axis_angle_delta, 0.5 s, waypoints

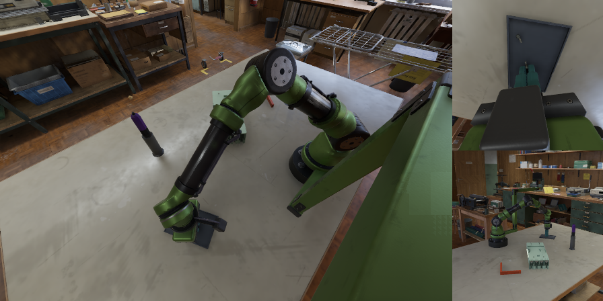R 157 463 18, 0 0 -100, 71 -71 0, 6. Camera 31 449 536, 41 -41 -81, -71 -71 0

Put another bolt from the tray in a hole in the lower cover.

position: 9.6 -12.1 8.9; rotation: -0.88 -0.08 0.47 28.3; gripper: 0.0
